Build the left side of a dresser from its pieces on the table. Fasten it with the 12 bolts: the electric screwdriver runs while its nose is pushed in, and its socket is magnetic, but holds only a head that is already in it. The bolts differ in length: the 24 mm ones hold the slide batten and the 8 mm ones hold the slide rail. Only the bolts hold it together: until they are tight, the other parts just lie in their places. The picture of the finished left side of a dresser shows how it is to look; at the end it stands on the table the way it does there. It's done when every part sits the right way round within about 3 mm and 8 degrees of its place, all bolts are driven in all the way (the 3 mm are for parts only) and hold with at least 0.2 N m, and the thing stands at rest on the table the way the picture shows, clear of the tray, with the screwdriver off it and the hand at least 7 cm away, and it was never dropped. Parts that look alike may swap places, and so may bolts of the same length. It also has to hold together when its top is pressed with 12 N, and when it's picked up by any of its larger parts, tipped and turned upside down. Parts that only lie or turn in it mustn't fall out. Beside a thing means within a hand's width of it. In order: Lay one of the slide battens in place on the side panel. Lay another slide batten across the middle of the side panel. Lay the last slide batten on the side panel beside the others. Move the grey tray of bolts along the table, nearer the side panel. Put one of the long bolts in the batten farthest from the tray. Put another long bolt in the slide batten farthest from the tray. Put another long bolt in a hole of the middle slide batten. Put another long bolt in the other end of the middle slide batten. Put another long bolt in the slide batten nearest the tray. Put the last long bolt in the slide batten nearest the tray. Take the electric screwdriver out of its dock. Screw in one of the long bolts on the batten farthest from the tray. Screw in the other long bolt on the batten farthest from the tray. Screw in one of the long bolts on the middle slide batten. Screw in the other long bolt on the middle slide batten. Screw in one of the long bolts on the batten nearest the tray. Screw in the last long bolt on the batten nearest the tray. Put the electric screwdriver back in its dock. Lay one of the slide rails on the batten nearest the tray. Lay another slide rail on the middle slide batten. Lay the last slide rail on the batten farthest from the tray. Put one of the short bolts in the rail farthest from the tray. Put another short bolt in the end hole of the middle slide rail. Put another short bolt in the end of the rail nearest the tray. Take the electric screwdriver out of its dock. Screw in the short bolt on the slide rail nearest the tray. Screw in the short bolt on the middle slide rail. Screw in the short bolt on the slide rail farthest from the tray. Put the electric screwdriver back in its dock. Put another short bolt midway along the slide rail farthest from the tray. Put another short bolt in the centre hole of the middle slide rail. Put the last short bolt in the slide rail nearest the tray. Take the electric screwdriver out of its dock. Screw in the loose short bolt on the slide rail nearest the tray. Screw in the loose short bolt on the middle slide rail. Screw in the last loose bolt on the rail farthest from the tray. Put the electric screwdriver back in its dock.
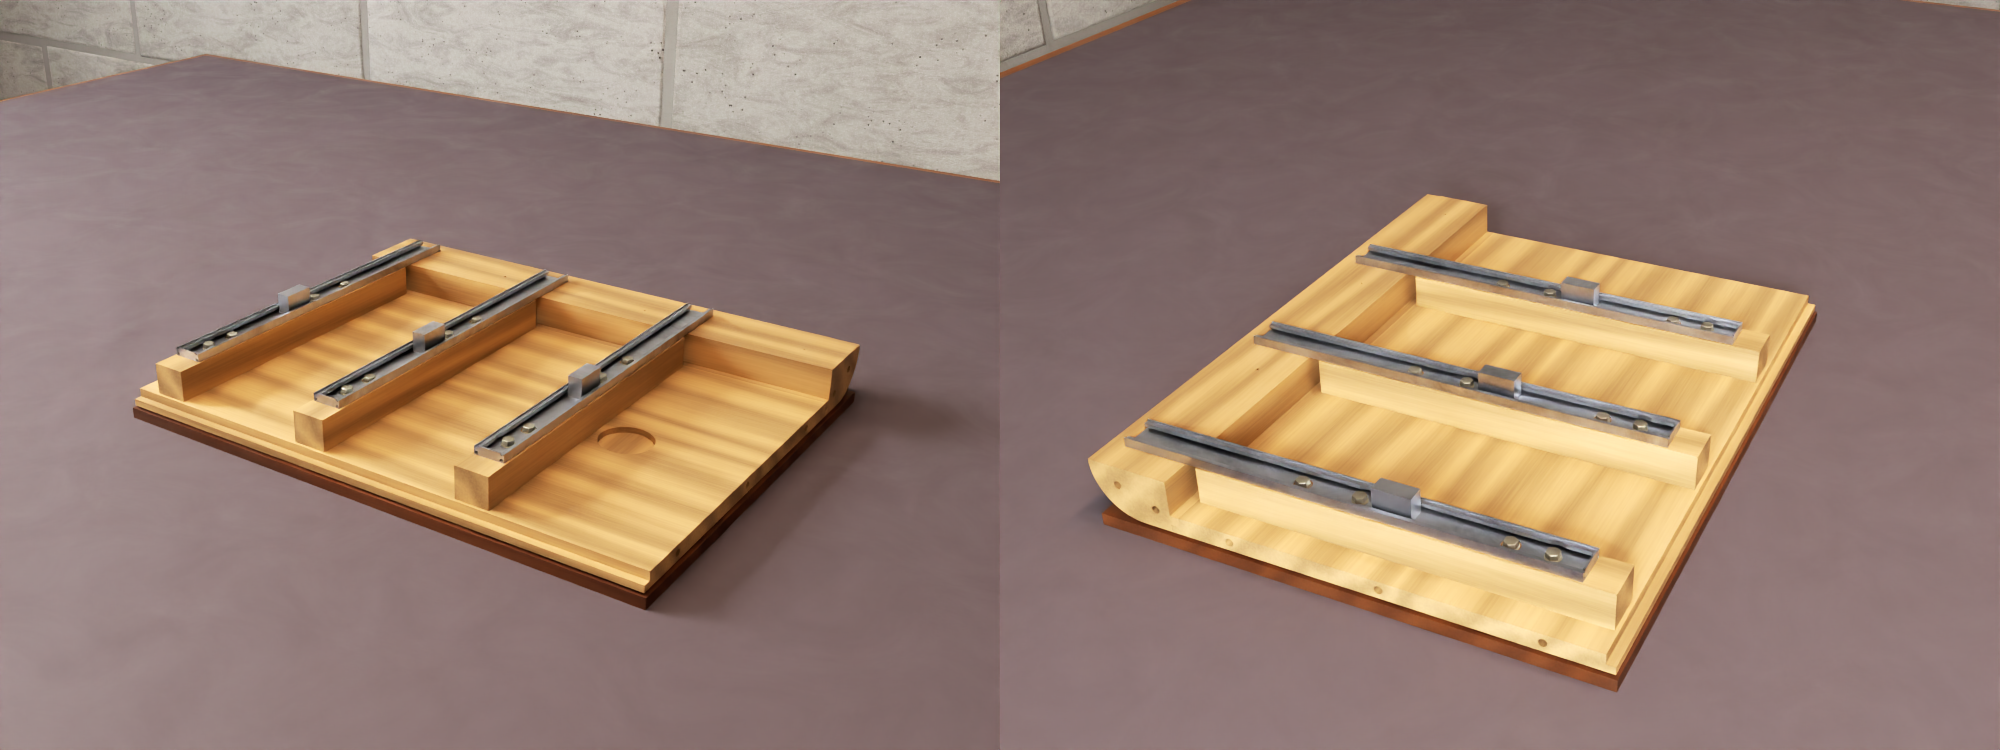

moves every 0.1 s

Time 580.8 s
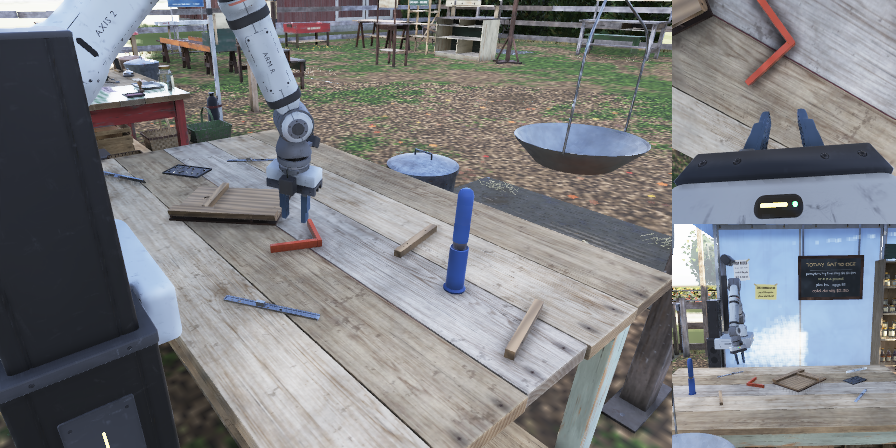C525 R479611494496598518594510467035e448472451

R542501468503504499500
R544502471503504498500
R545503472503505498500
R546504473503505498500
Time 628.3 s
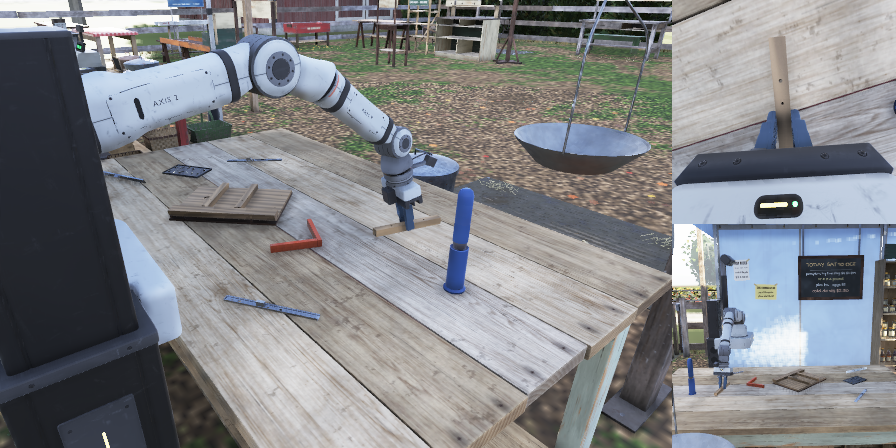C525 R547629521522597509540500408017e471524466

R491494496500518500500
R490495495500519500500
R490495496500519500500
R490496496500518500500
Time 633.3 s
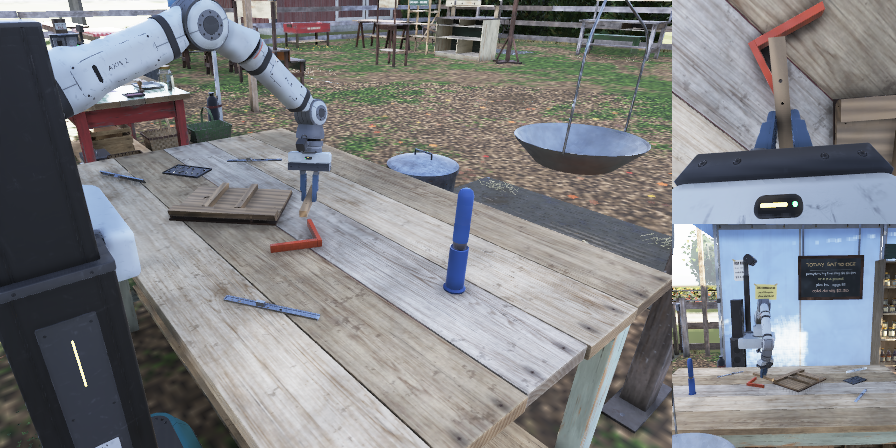C525 R482623551497597476401499511017e432510512

B555500500
B553500500
B550500500
B546500500
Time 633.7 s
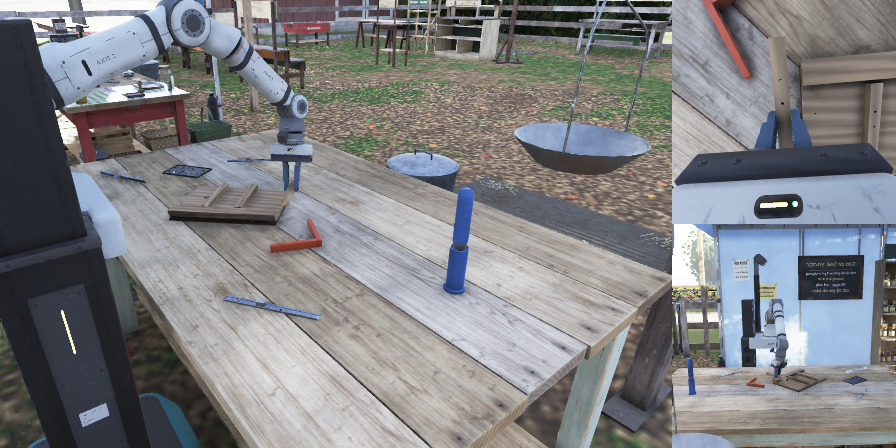C525 R470624568497597476401500511017e419510530

B542500500
B538500500
B532500500
B525500500
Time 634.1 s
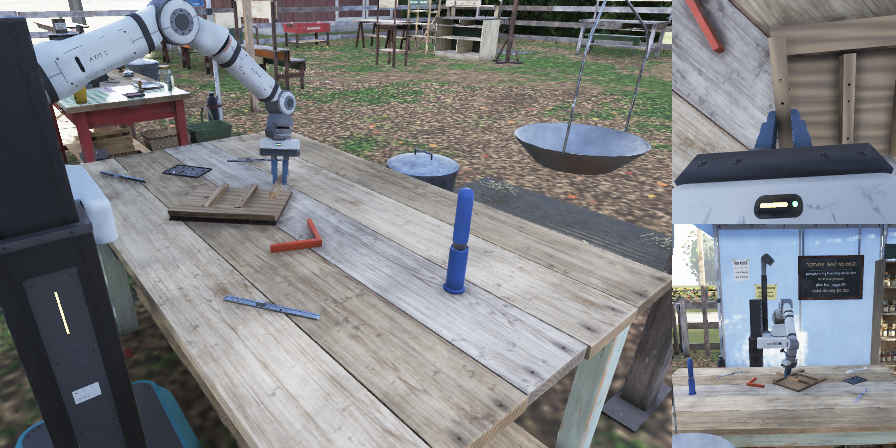C525 R460624581497597476401500511017e409510543

B519500500
B513500500
hold
hold
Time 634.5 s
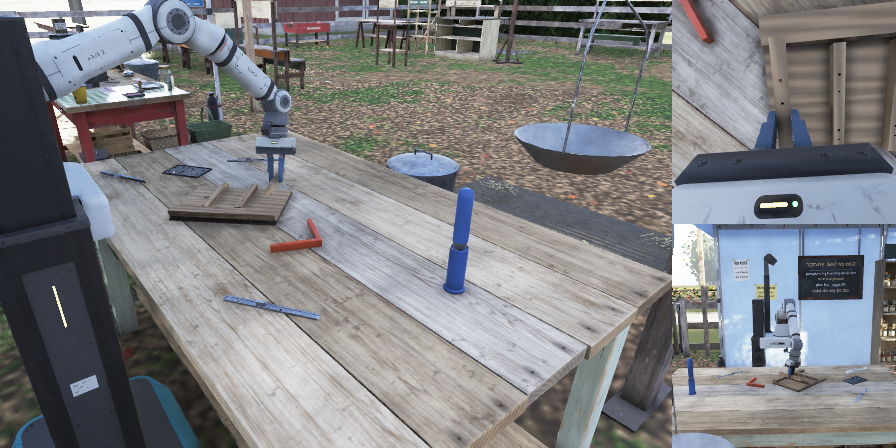C525 R457624586497597476401500511017e406510548

hold
hold
hold
hold
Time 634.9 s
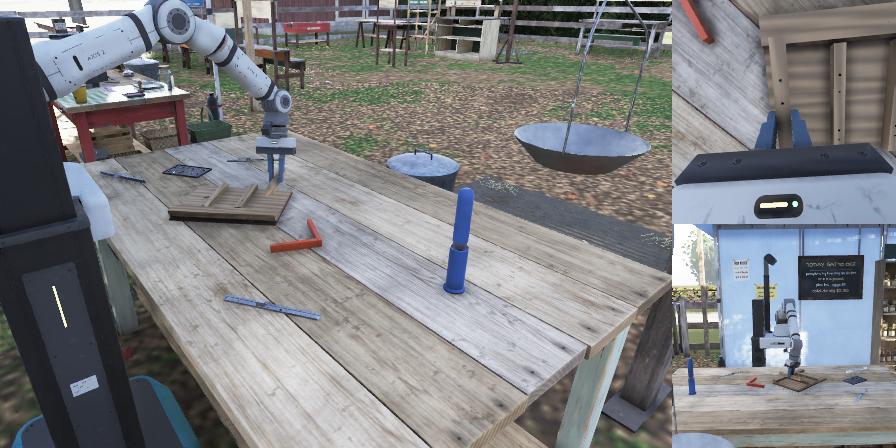C525 R457624585497597476401499511017e406510548

hold
hold
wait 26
R500500500
R500504500
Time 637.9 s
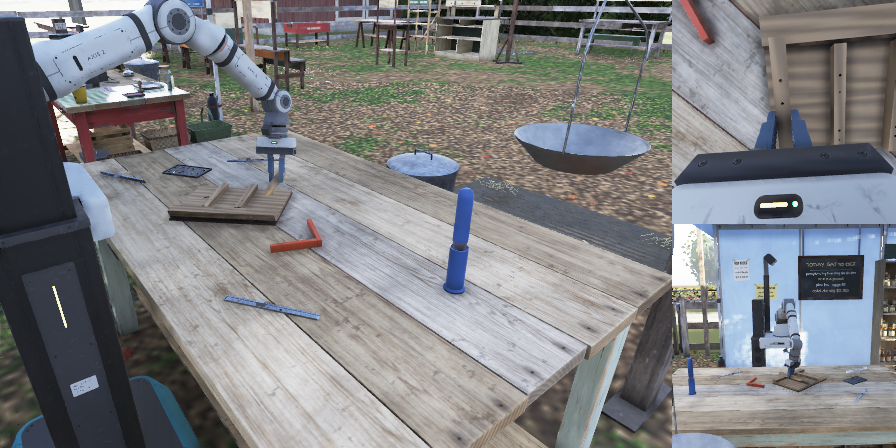C525 R457624585497597476401499511017e406510548

R501509500
R502516500
R502520499
R501520499
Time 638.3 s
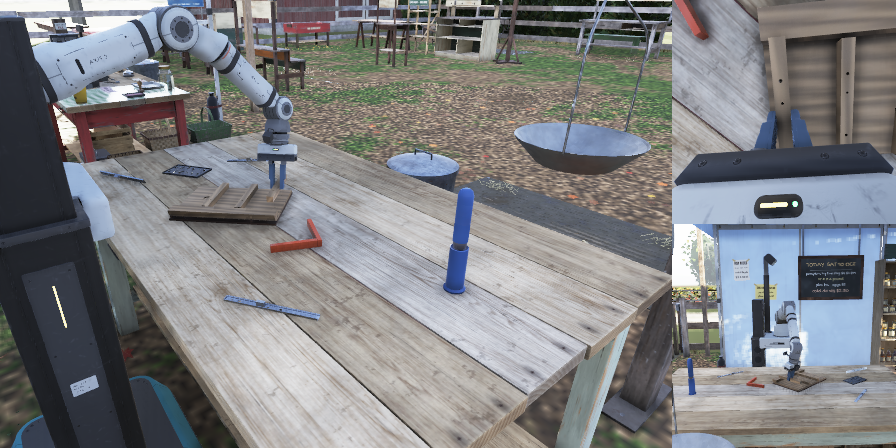C525 R458630585497597476401499511017e407515549

R501518499
R500514498
R500510498
R500506499
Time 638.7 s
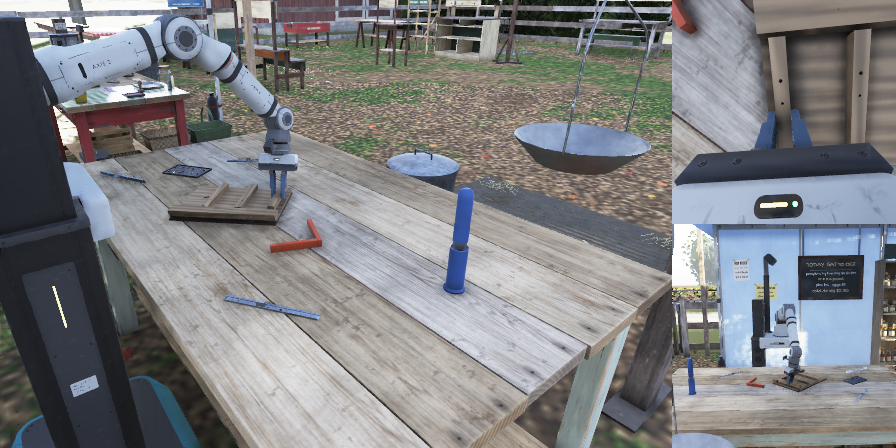C525 R458636585497597476401499511017e408520549

R500504499
R499503499
R499503500
hold
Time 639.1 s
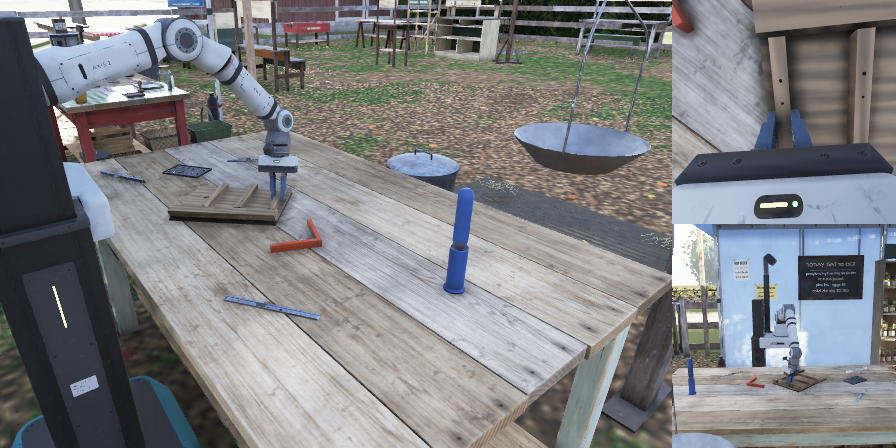C525 R458637584497597476401500512017e409520550

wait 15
R500502500500500500515
R500502500500500500514
hold
hold
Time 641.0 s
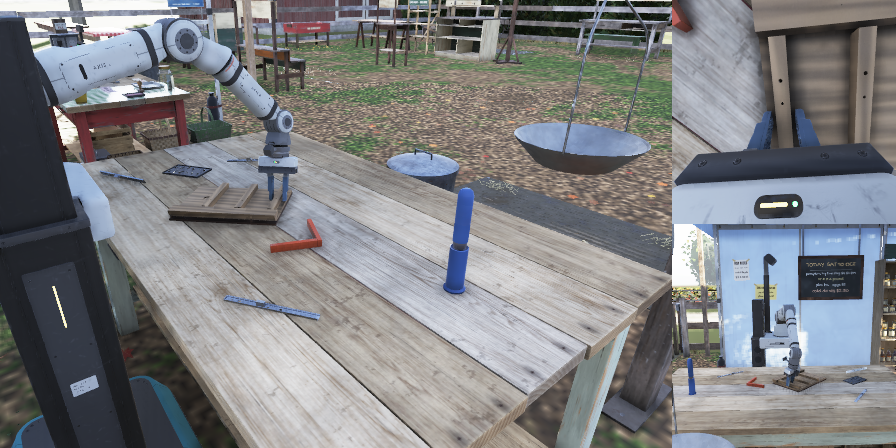C525 R458638584497597476401500512031e409521550

hold
hold
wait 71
R500499500
R500498500
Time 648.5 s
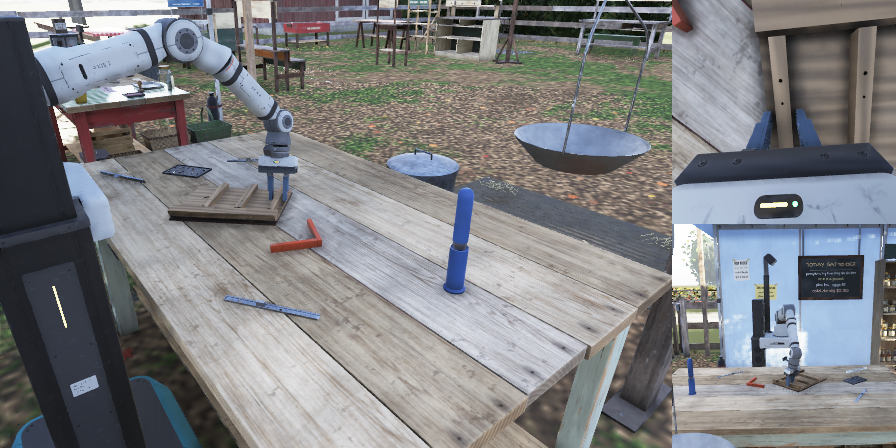C525 R458638584497597476401500512031e409520550

R499495500
R499490501
R498485502500499500500
R493481507501497501500
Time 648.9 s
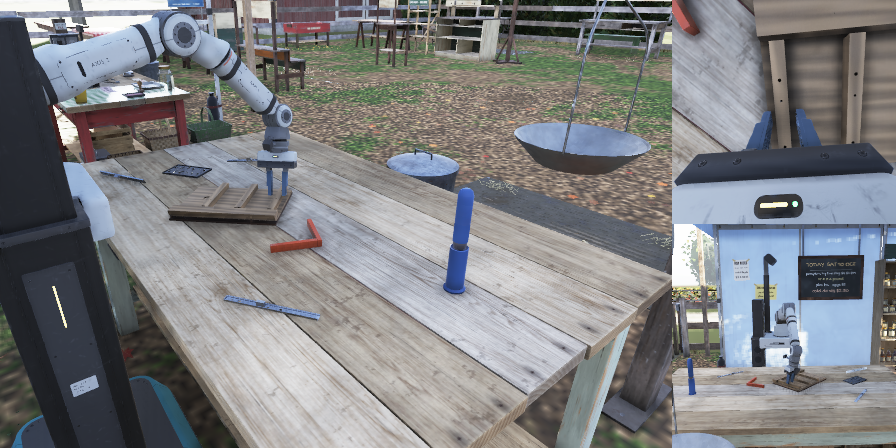C525 R457633585497597476401500510031e408517549

R487479512501494501540
R478479518501491501540
R472480524502488501540
R468480528502486501540
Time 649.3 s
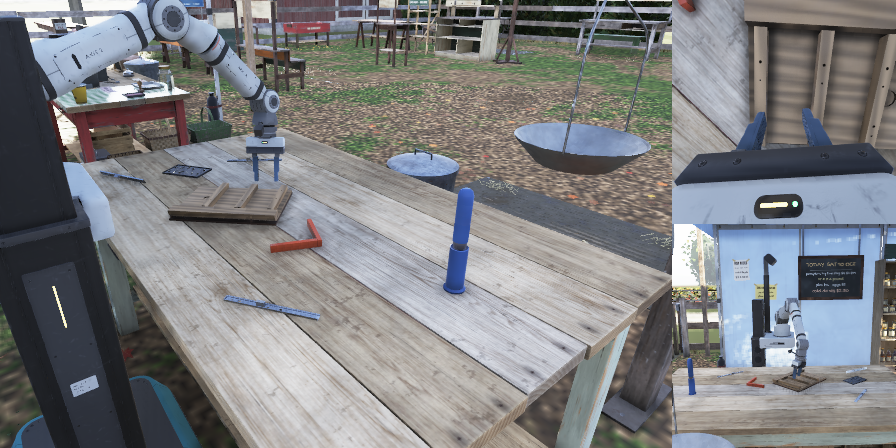C525 R447624594499598478400498495053e401509552

R465481531502485502540
R463482531503484502540
R463483530503484502540
R464484531503485502535
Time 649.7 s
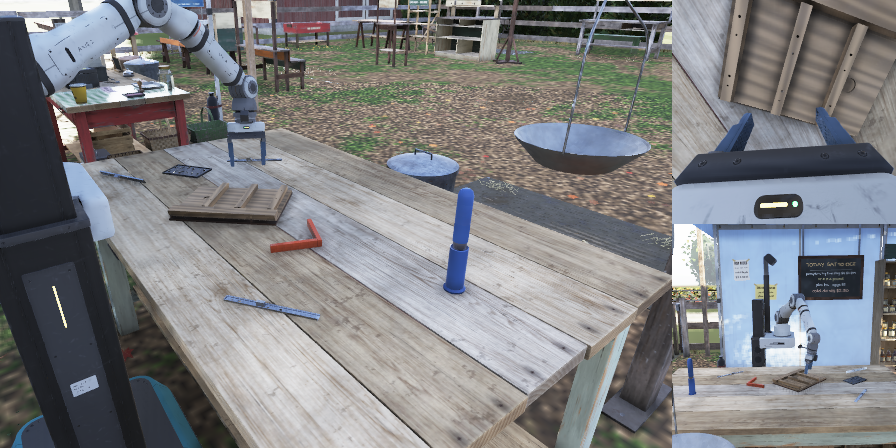C525 R431616607501598482404496472089e391502557

R463487533502485502500
R462490534502484502500
R461493533503483502500
R460497532503484502500
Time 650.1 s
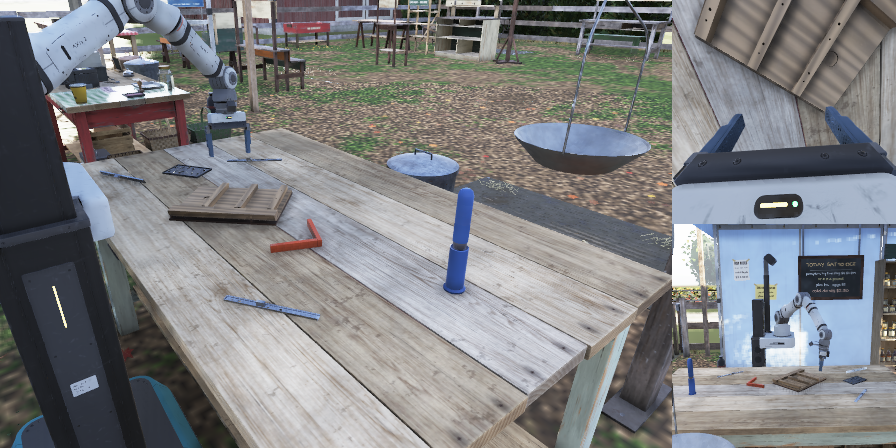C525 R415612622503599486414495449110e380500562

R460501533503484502500
R461505534503484502500
R463506535503484502500
R463508534503484502500
